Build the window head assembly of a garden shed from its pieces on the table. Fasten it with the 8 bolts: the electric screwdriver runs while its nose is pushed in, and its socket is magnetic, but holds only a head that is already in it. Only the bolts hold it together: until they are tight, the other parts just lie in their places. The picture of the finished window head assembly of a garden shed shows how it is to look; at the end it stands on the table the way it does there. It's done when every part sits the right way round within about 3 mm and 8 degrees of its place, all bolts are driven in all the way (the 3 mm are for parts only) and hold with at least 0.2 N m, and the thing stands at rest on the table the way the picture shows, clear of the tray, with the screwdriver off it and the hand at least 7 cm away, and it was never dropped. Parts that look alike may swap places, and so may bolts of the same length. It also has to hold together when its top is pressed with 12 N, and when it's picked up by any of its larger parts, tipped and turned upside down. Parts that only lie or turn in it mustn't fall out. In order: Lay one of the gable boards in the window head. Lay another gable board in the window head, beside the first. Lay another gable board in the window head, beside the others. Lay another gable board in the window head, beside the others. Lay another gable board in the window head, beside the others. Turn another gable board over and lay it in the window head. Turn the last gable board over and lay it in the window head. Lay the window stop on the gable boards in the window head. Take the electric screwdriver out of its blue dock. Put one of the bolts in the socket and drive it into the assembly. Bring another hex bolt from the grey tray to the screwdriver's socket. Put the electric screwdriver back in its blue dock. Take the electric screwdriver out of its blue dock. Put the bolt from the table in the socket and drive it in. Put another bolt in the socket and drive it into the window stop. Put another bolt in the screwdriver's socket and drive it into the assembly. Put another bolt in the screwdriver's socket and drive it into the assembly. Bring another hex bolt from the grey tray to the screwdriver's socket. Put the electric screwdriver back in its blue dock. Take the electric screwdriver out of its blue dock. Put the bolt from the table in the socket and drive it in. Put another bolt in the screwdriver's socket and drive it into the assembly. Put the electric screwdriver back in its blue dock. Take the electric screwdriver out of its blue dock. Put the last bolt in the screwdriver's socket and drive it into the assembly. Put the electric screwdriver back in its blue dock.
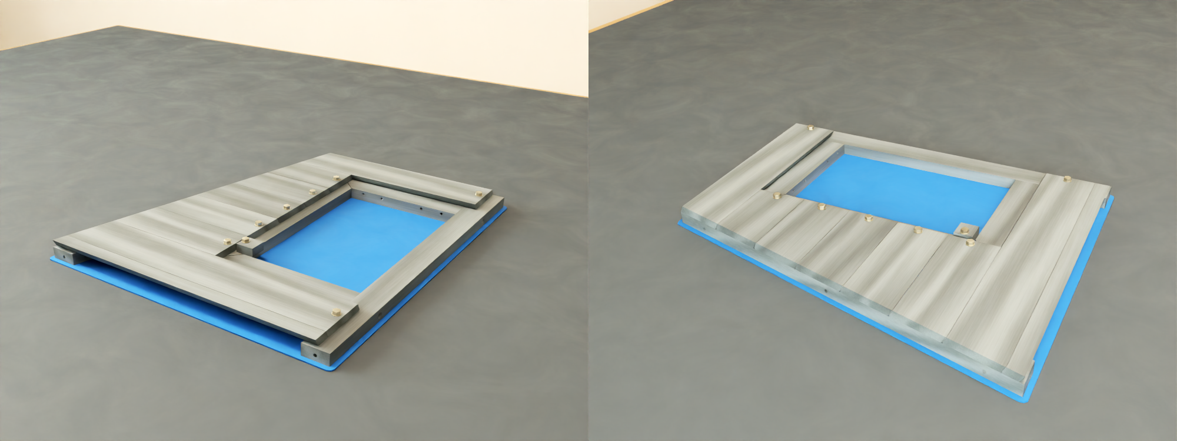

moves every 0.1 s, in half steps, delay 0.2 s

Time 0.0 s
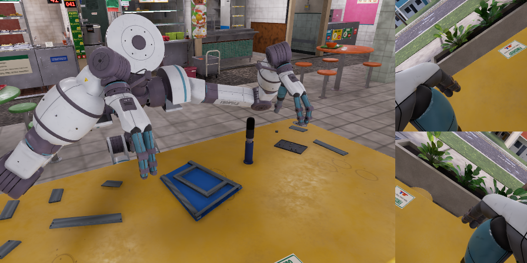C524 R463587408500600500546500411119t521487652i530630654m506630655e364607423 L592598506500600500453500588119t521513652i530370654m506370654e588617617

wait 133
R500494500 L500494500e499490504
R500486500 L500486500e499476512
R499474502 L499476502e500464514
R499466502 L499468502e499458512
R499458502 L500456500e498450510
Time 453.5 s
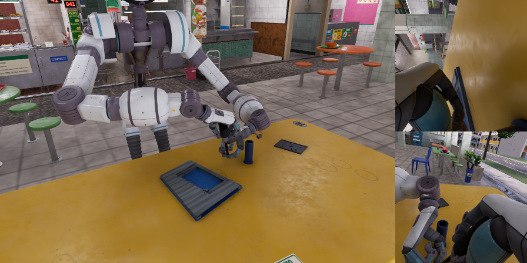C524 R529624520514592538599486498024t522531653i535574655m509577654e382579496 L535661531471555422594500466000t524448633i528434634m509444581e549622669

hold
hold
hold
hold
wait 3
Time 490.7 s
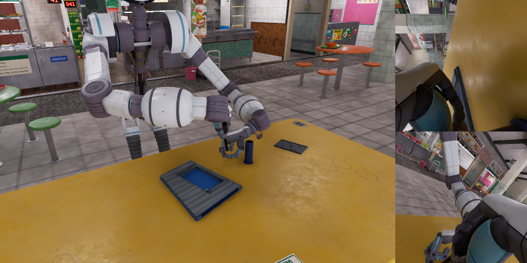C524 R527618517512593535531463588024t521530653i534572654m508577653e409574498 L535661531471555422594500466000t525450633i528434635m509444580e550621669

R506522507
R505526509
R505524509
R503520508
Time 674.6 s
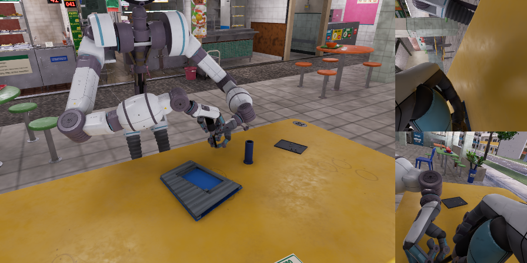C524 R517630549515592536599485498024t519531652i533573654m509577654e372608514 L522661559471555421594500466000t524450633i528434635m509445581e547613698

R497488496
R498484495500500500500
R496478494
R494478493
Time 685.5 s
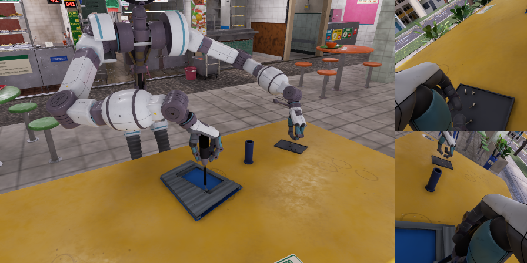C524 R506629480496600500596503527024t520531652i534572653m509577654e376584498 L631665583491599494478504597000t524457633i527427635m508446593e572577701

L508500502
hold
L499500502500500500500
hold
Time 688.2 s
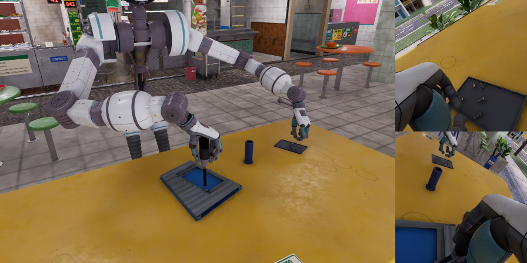C524 R506631480497600500596503526024t520531652i534572653m509577654e376584498 L634665584489599495473502596000t524457633i527427635m508446593e573578699

R500504500
R499502502
R499502502
R497502501
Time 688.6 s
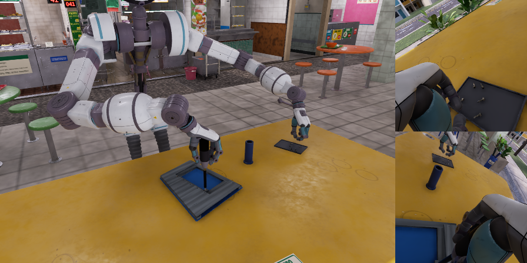C524 R506632480497600500596503527024t520531652i534572653m509577654e376585499 L634665584489599495473502596000t524457633i527427635m508446593e573577699

R498500499
hold
R503498499
hold
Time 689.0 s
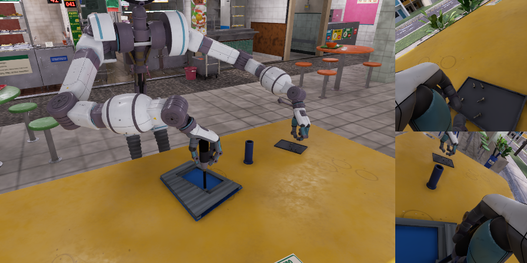C524 R506633480497600500596503527024t520531652i534572653m509577654e376585499 L634665584489599495473502596000t524457633i527427635m508446593e573577699

R502500501
R501500503
hold
R498498504
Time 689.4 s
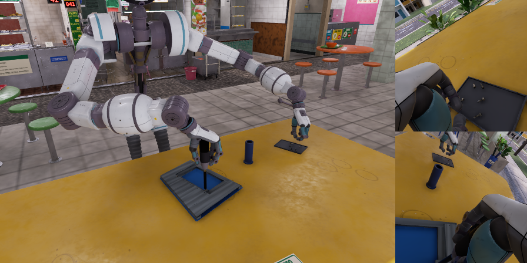C524 R506633480496600500596503526024t520531652i534572653m509577654e376586499 L634665584489599495473502596000t524457633i527427635m508446593e573577699

R497498501
R498500499
hold
hold
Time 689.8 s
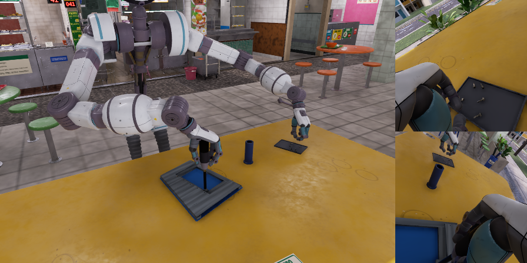C524 R506634480497600500596503527024t520531652i534572653m509577654e376586499 L634665584489599495473502596000t524457633i527427635m508446593e573577699

hold
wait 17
R499498502
R498498504
R498500504
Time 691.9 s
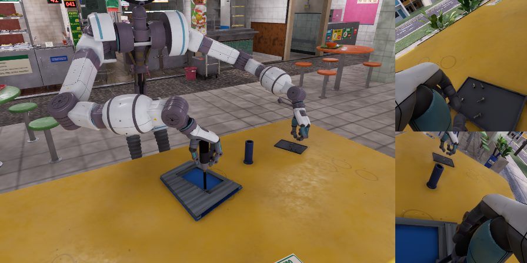C524 R506634480497600500596503527024t520531652i534572653m509577654e376586499 L634665584489599495473502596000t524457633i527427635m508446593e573577699

hold
R498502499
hold
R500502500e499496497
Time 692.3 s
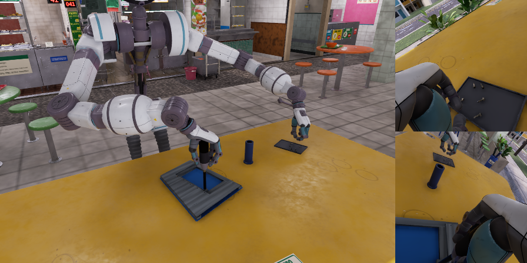C524 R506634480497600500596503527024t520531652i534572653m509577654e375586499 L634665584489599495473502596000t524457633i527427635m508446593e573577699

hold
hold
hold
hold
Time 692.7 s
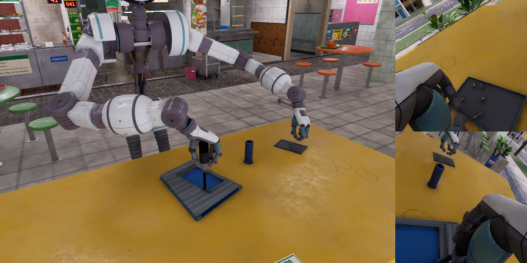C524 R506634480497600500596503527024t520531652i534572653m509577654e375586499 L634665584489599495473502596000t524457633i527427635m508446593e573578699

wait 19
R500502500
R501504498
R501506498
hold
R502506501
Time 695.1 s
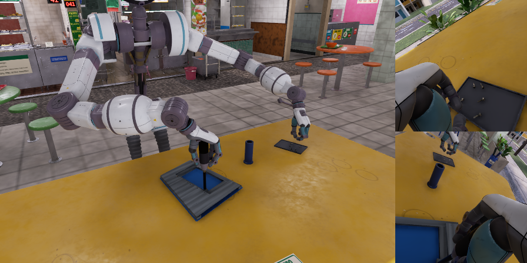C524 R506635480496600500596503526024t520530652i534572653m509577654e375586499 L634665584489599495473502596000t524457633i527427635m508446593e573577699

hold
R500508500
hold
hold
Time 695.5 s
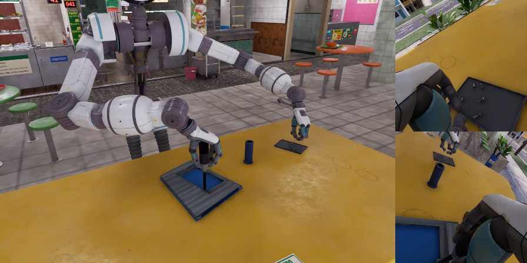C524 R506635480496600500596504526023t520530652i534572653m509577654e376586499 L634665584489599495473502596000t524457633i527427635m508446593e573577699

hold
hold
hold
hold
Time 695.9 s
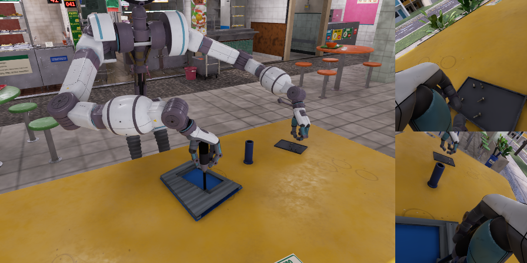C524 R506635480496600500596504526023t520530652i534572653m509577654e375586499 L634665584489599495473502596000t524457633i527427635m508446593e573578699

hold
hold
hold
hold
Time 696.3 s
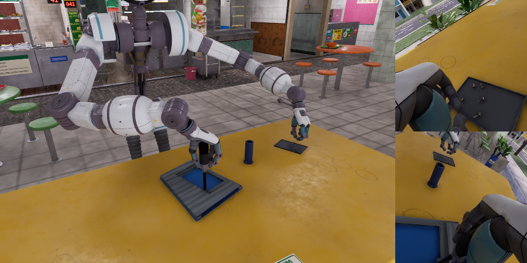C524 R506635480496600500596504527023t520530652i534572653m509577654e375586499 L634665584489599495473502596000t524457633i527427635m508446593e573578699

hold
hold
R502504501
hold
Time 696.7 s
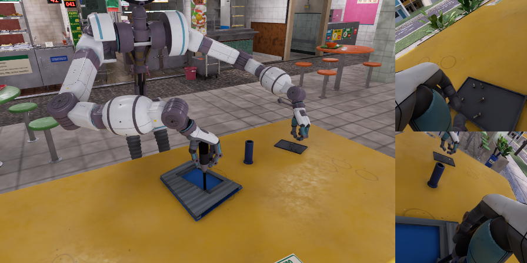C524 R506635480496600500596504527023t520530652i534572653m509577654e375586499 L634665584489599495473502596000t524457633i527427635m508446593e573577699

hold
hold
hold
hold
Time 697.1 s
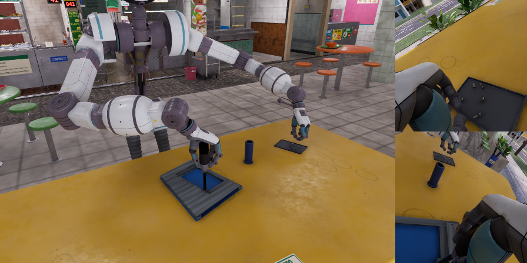C524 R506635480496600500596504526023t520530652i534572653m509577654e376586499 L634665584489599495473502596000t524457633i527427635m508446593e573577699

hold
hold
hold
hold
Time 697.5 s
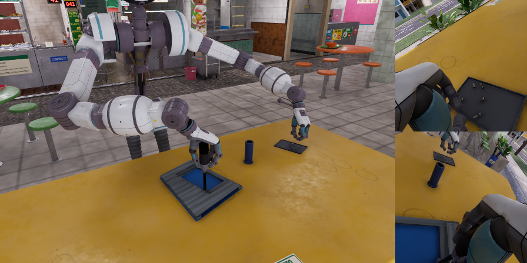C524 R506635480496600500596504526023t520530652i534572653m509577654e376586499 L634665584489599495473502596000t524457633i527427635m508446593e573577699

hold
hold
R500502500
R500500500
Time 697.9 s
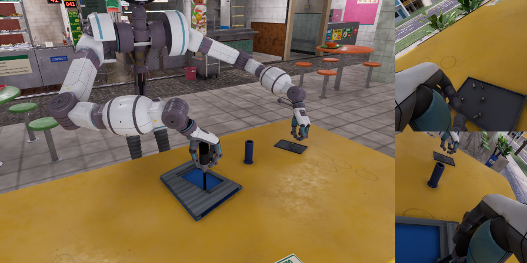C524 R506635480496600500596504526023t520530652i534572653m509577654e376586499 L634665584489599495473502596000t524457633i527427635m508446593e573577699

R500498500
R500498500
hold
hold
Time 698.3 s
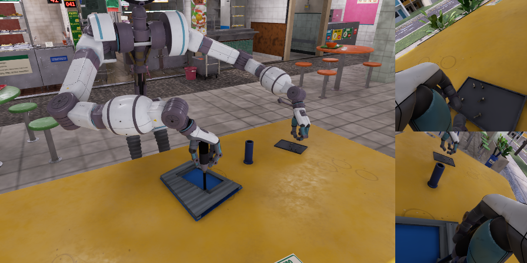C524 R506635480496600500596504527024t520530652i534572653m509577654e375586499 L634665584489599495473502596000t524457633i527427635m508446593e573577699

hold
hold
hold
R500498500500496500500
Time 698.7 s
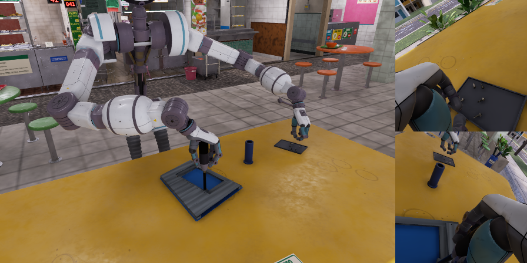C524 R506635480496600500596504526024t520530652i534572653m509577654e375586499 L634665584489599495473502596000t524457633i527427635m508446593e573577699

R499494502500494500500
R499492502501492498500
R499488502501490498500
R500486500500498500500
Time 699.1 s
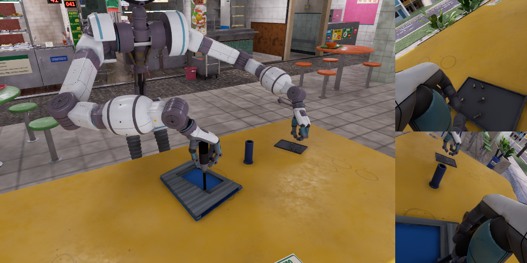C524 R506635480497600500595503530024t520530652i534572653m509577654e376586499 L634665584489599495473502596000t524457633i527427635m508446593e573577699

R502488501500510500500
R507496499500512500500
R512500494
R516502490
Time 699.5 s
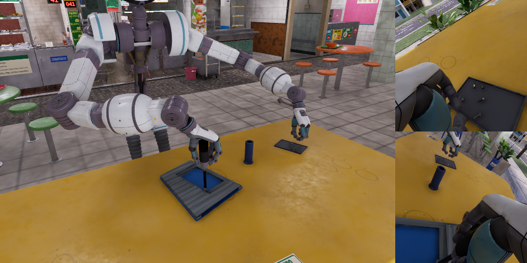C524 R506633480497600500596503527024t520530652i534572653m509577654e376585499 L634665584489599495473502596000t524457633i527427635m508446593e573577699

R519504489
R514508493
R505514498
R501514503
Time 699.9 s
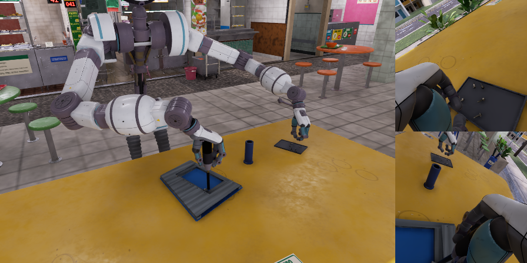C524 R510634478497600500596503527024t520530652i534572653m509577654e380586499 L634665584489599495473502596000t524457633i527427635m508446593e573577699

R501510503
R502504505
R503500508
R503498508
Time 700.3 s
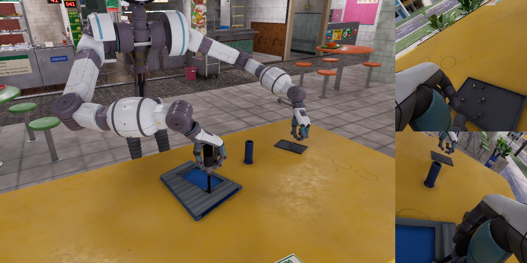C524 R510637479497600500596503527024t520530652i534572653m509577654e380587500 L634665584489599495473502596000t524457633i527427635m508446593e573577699

R502496505
R500496504
R500496504
hold
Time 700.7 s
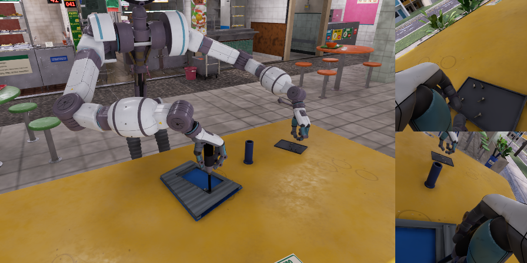C524 R510637480497600500596503527024t520530652i534572653m509577654e380587500 L634665584489599495473502596000t524457633i527427635m508446593e573577699

hold
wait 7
R499498502
R498498504
hold
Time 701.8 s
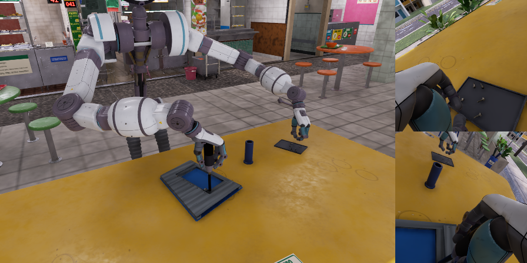C524 R510637480497600500596503527024t520530652i534572653m509577654e380587500 L634665584489599495473502596000t524457633i527427635m508446593e573577699

hold
hold
hold
hold
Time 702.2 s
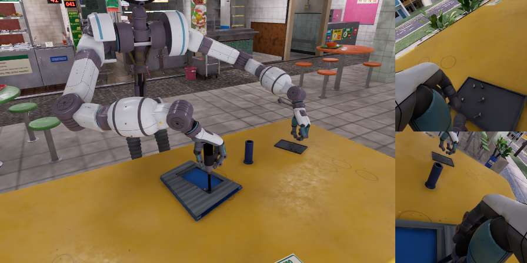C524 R510637481497600500596503527024t520530652i534572653m509577654e380587500 L634665584489599495473502596000t524457633i527427635m508446593e573577699

hold
hold
hold
R502496501
R503492499
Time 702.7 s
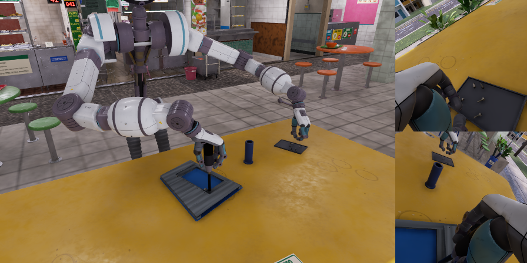C524 R510637481497600500596503527024t520530652i534572653m509577654e380587500 L634665584489599495473502596000t524457633i527427635m508446593e573577699

R502484496
R499480497e500486491
R496482500
R490486502
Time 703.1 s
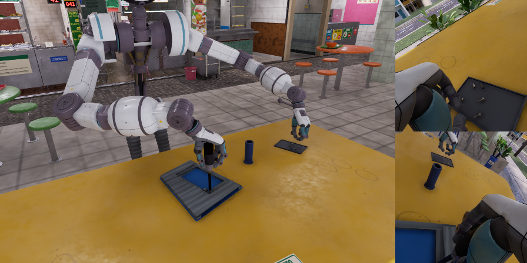C524 R511635480497600500596503527024t520530652i534572653m509577654e380586499 L634665584489599495473502596000t524457633i527427635m508446593e573577699

R484488501
R480492500
R482496500
R488496501
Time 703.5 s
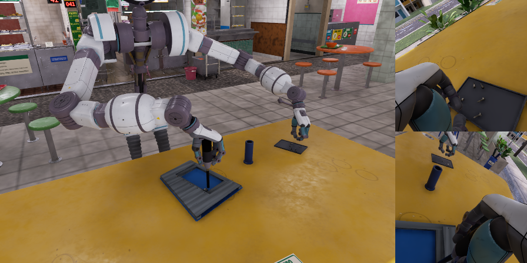C524 R508633480497600500596503527024t520530652i534572653m509577654e377585498 L634665584489599495473502596000t524457633i527427635m508446593e573577699

hold
hold
hold
hold
hold
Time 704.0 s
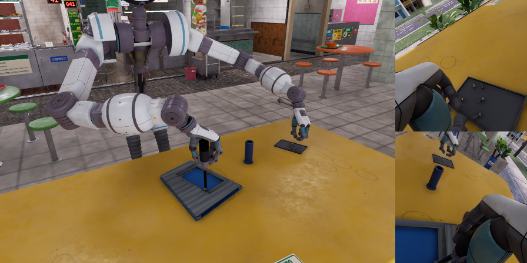C524 R506633480497600500596503527024t520530652i534572653m509577654e375585498 L634665584489599495473502596000t524457633i527427635m508446593e573577699

hold
hold
Rt504531491
hold
hold
Rt504531490
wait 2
Ri497486495
R501498498
R509498495
R515500492
R518504491
R513508491
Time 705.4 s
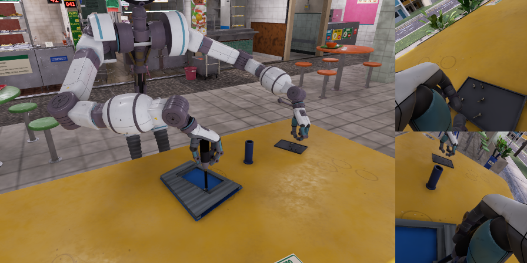C524 R508633479497600500596503527024t520531652i534572654m509577654e377585498 L634665584489599495473502596000t524457633i527427635m508446593e573577699

R505512494
R501514498
R500512504
R499504506
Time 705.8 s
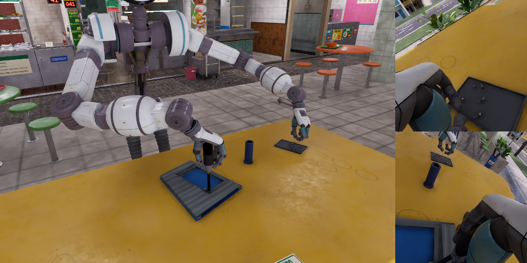C524 R510636478497600500596503527024t520531652i534572654m509577654e380586499 L634665584489599495473502596000t524457633i527427635m508446593e573577699

R501498507m499484493
R501498507
R501498507
R499498506
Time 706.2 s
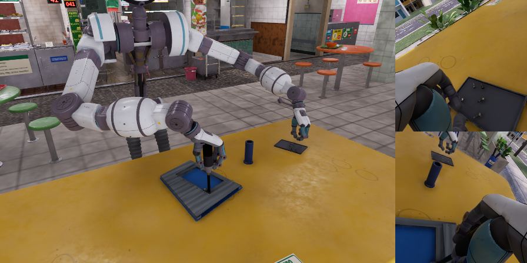C524 R510637479497600500596503527024t520531652i534572654m508577654e379587499 L634665584489599495473502596000t524457633i527427635m508446593e573577699

hold
hold
hold
hold
